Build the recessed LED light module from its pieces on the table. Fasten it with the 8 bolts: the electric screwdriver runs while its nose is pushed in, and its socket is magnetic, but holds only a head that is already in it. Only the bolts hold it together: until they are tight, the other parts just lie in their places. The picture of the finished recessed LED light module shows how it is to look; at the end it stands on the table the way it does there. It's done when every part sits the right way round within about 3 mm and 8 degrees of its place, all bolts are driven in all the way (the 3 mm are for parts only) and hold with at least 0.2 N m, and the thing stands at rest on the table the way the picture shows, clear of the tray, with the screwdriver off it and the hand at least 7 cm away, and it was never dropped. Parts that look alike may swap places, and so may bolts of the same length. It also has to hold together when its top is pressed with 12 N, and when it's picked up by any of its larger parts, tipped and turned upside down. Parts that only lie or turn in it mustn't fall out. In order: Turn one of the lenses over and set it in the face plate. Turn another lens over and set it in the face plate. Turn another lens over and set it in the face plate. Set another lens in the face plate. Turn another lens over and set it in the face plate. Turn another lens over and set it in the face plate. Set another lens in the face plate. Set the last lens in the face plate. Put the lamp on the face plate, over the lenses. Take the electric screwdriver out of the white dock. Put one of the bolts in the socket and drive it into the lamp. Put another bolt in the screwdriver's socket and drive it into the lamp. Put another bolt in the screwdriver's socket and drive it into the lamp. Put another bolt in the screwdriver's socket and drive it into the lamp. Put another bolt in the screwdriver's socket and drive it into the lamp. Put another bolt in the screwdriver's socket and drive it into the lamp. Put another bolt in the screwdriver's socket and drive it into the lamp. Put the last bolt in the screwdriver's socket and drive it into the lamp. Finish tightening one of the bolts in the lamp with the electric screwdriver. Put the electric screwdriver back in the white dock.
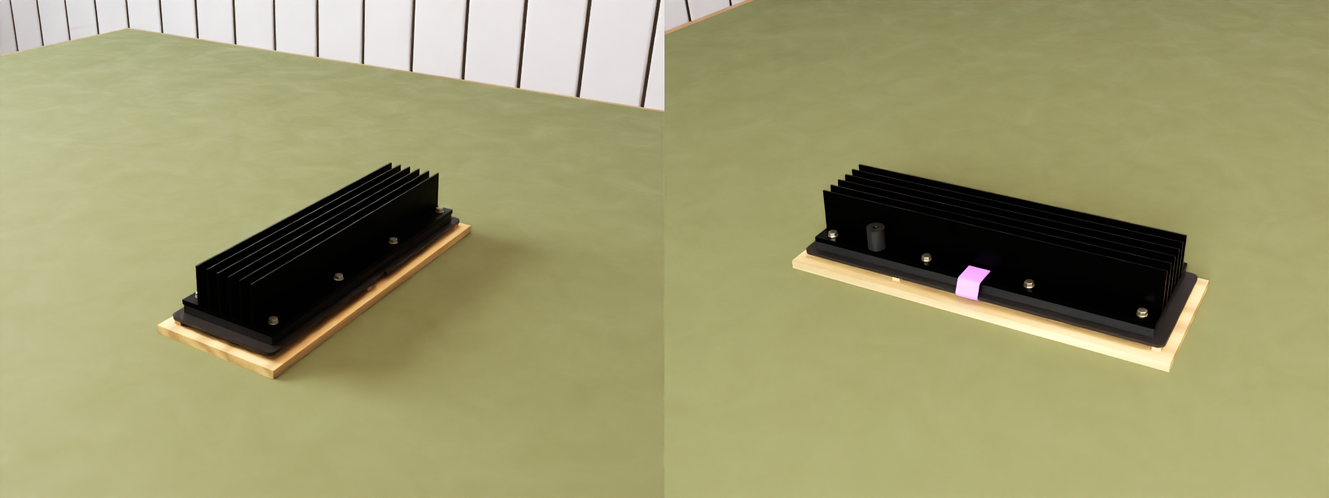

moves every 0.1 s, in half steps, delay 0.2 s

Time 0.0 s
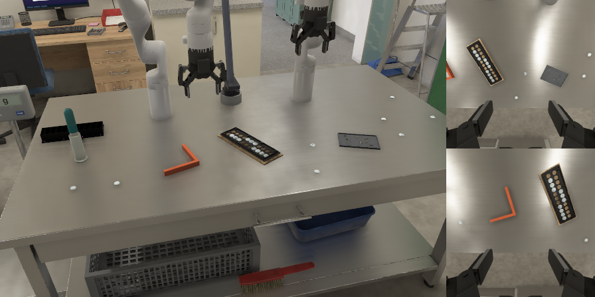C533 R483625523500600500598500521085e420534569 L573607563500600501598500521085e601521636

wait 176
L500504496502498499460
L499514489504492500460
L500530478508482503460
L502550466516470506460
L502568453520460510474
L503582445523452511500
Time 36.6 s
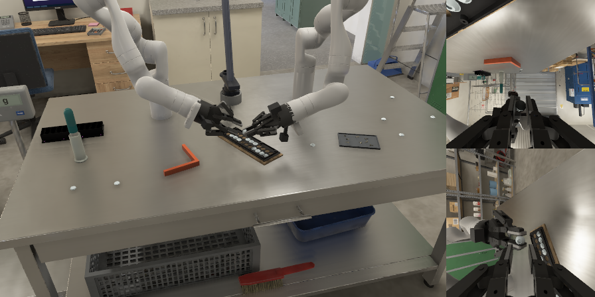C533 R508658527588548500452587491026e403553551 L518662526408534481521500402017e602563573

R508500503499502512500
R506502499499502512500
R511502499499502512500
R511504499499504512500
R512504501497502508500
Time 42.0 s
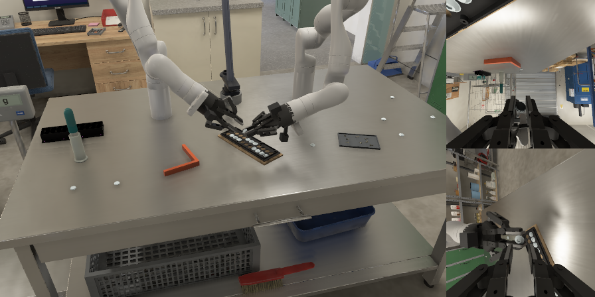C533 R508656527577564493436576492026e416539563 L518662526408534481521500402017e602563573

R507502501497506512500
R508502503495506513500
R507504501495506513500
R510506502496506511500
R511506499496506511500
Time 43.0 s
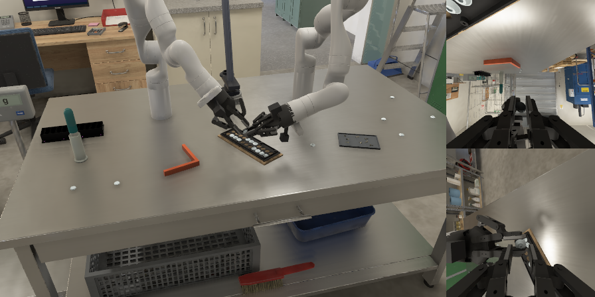C533 R513658528563576483423563494027e428533570 L518662526408535481521500402017e602563573

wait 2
R503506501
hold
R503506501
R503506501
hold
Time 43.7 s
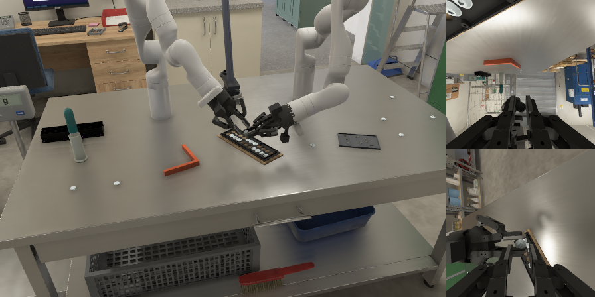C533 R513659528563576483422563494027e428533570 L518662526408535480521500402017e602563573

hold
R503506501502500499494
hold
hold
hold
R500506500499500503496
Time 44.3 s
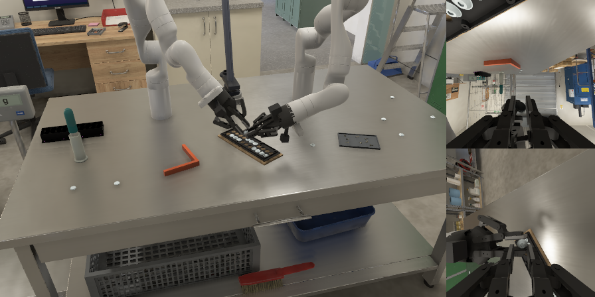C533 R513658528564575483423564495022e428534569 L518663526408535480521500402017e602564573

hold
R501506502500500500494
hold
hold
R504508503501500502500
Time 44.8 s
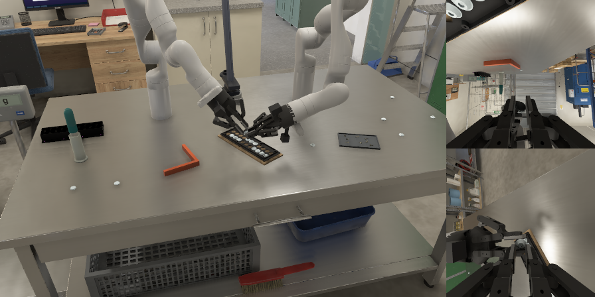C533 R513658528564575483423564494016e427534570 L518662526409535480521500402017e602563573

hold
hold
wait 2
R503506501501500502510
hold
hold
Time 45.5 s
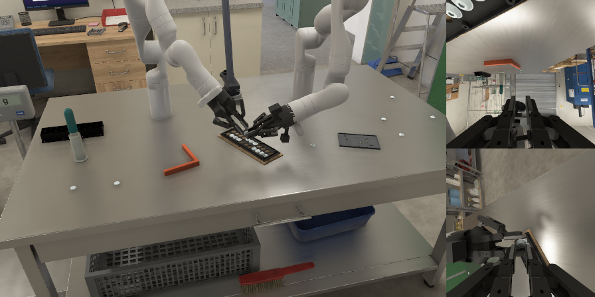C533 R513658528563575483423563495016e428533570 L519663526408535480521500402017e602564573

R505506502
R504502503
R495494504
R488486508502498499500
R485482510
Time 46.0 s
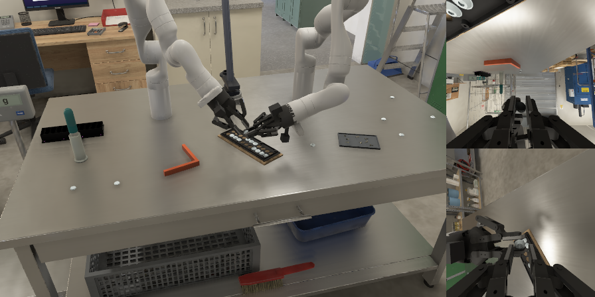C533 R513659528563576483422563495026e428533570 L518662526408535480521500402017e602563573

R485482505
R490488502
hold
hold
hold
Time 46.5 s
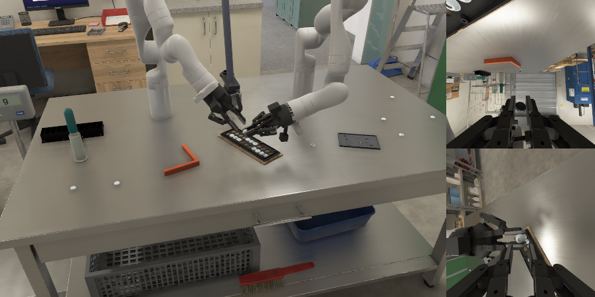C533 R510655529563576484423563495026e428530576 L518661526408534481521500402017e602563574

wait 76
L502500499
L510502502
L521502501
L541488494501498493500
L557466484503498483500
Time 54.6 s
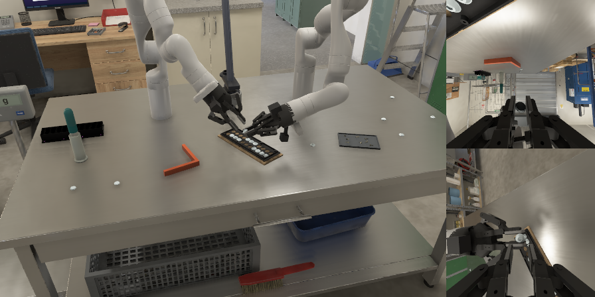C533 R510655529563576484423563495026e428530576 L518662526408535481521500402017e602563574

L556448473504496476500e469424557
L542446471508496474500
L530444470508498474500
L530444466507496472500
L527446467507496472500
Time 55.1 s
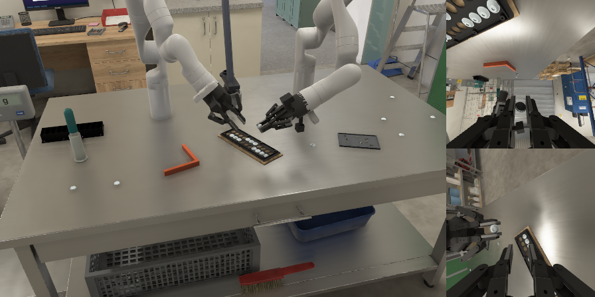C533 R510655529563576484423563495026e428530576 L530653522414548479523500403017e599551583

L523446469506496475500
L524442466506498475500
L524442466508498474500
L527440467509496472500
L529440468509496472500
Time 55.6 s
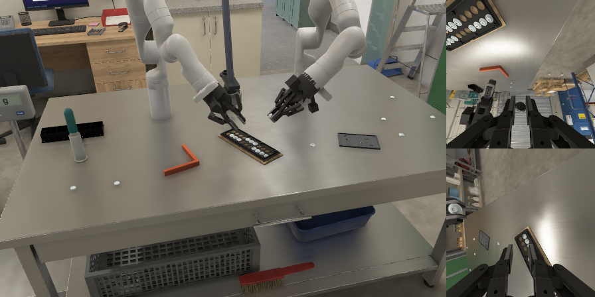C533 R510655529563576484423563495026e428530576 L538639514428567480527500404017e590541594

L529440468509496472500
L532444469510496469500
L533454476511496468500
L534466479512494465500
L535474481514494464500
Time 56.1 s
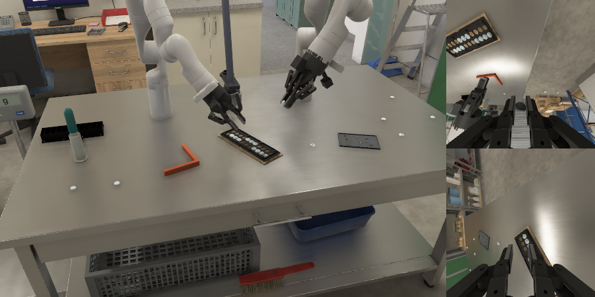C533 R510655529563576484423563495026e428530576 L546623505448584483531500405017e582540596

L541486487516494459500
L547504497518494454500
L551530509521494450500
L553558523523492447500
L550584536522492449500
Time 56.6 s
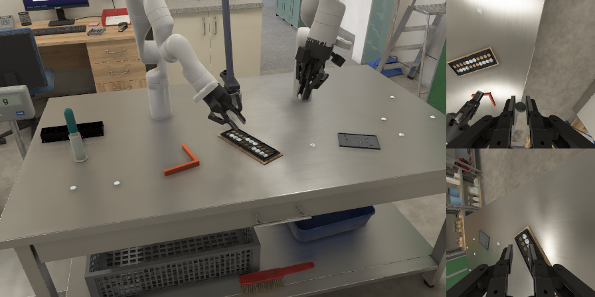C533 R510655529563576484423563495026e428530576 L557617502481598492537500407017e573550586

L546596545521494455500
L540596547519496460500
L534594548517496465500
L530594550518496467500
L530592550517496470500
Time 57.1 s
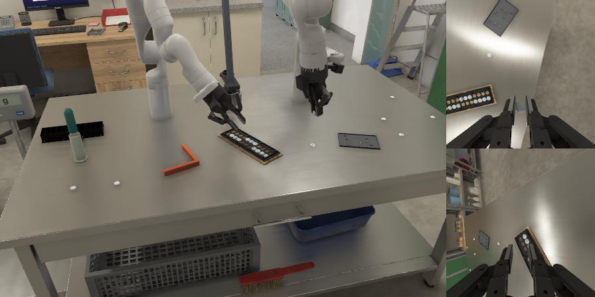C533 R510655529563576484423563495026e428530576 L570636510521597510543500410017e559560581

L530598550517494470500
L529598548517496470500e441566488
L529598546517496470500
L530594544516496473500
L528590540513496476500
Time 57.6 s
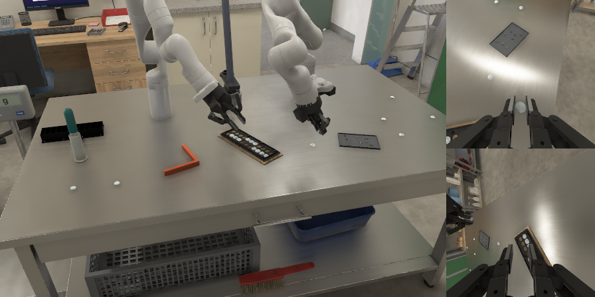C533 R510655529563576484423563495026e428530576 L578660523546585525547501412017e545572579

L523584535512496479500
L513568523508498485500
L507546510
L500522500
L498510501
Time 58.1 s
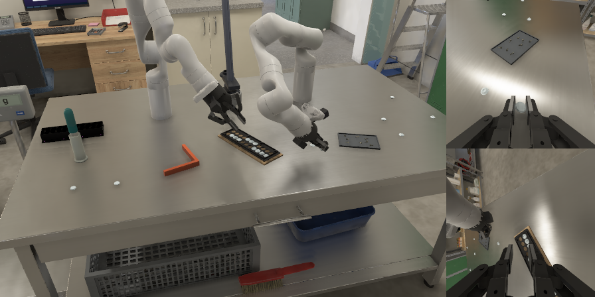C533 R510655529563576484423563495026e428530576 L585684532562570536550500413017e535593574

hold
hold
hold
hold
hold
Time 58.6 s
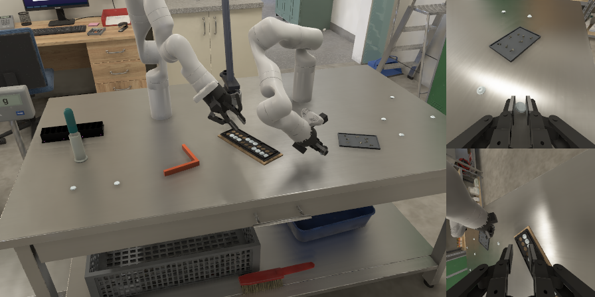C533 R510655529563576484423563495026e428530576 L585686532561570536550500413017e535593574

L500502500
L500508500
L500514500
L500520500
L500520500
L501516502
L500510500
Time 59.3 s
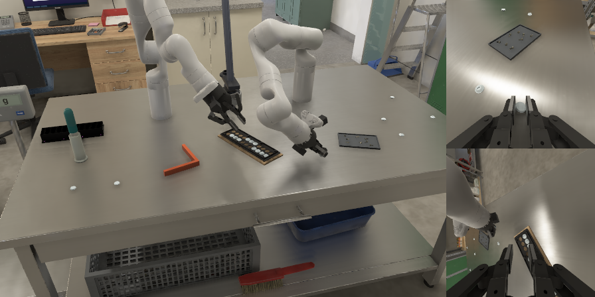C533 R510655529563576484423563495026e428530576 L585689532561570536550500413017e535596573

hold
L500502500500500500514
L500500500500500500504
hold
hold
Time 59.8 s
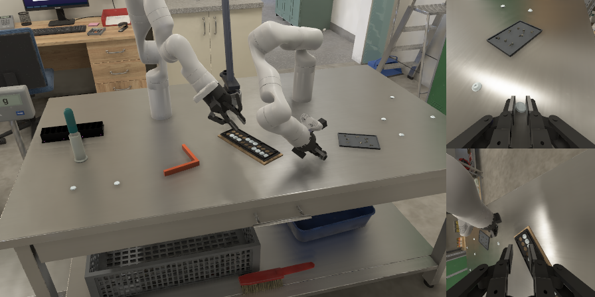C533 R510655529563576484423563495026e428530576 L585691532561570536550500413017e535596573

L500500500500500500505
hold
hold
hold
hold
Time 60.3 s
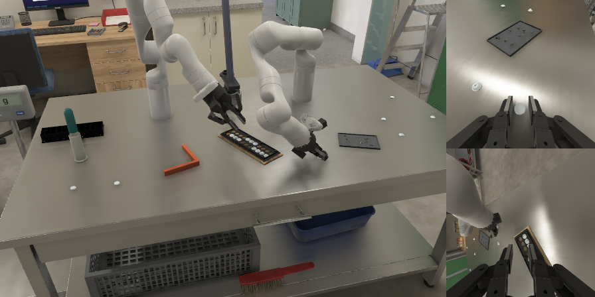C533 R510655529563576484423563495026e428530576 L585691532561570536550500413026e535597573

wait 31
L497500499
L495498498
L492500497
L495504498
hold
L499502498499500498495
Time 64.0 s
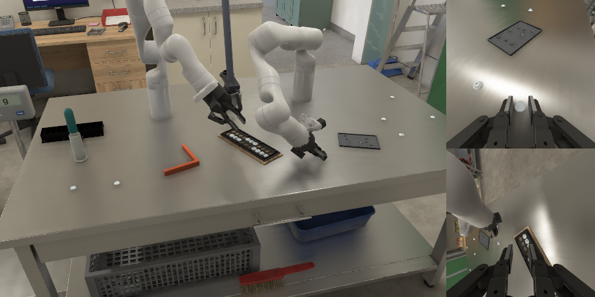C533 R510655529563576484423563495026e428530576 L583690532561571536550500413026e535597573

hold
hold
L500502500
L500502500500500500497
hold
